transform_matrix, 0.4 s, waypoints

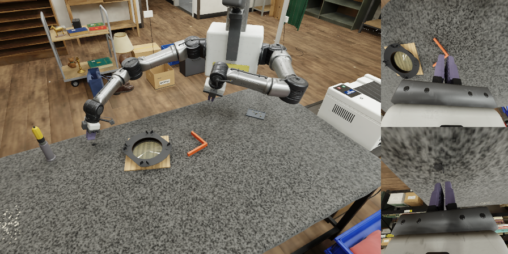R 590 -668 69, 25 -22 -94, 66 75 0, 8. L 390 -60 289, -32 -19 -93, -4 98 -19, 6. Base. Camera 1390 68 942, -74 -17 -65, -23 97 0
right matrix: -0.703 0.664 0.255 0.590 0.626 0.747 -0.222 -0.668 -0.338 0.004 -0.941 0.069; gripper: 0.008
left matrix: -0.947 -0.037 -0.318 0.390 0.025 0.981 -0.190 -0.060 0.319 -0.188 -0.929 0.289; gripper: 0.006
base: 0.000 0.000 0.000

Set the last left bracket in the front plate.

right matrix: -0.703 0.664 0.254 0.603 0.626 0.748 -0.222 -0.678 -0.338 0.004 -0.941 0.021; gripper: 0.009
left matrix: -0.947 -0.036 -0.318 0.390 0.026 0.981 -0.190 -0.060 0.319 -0.188 -0.929 0.289; gripper: 0.008
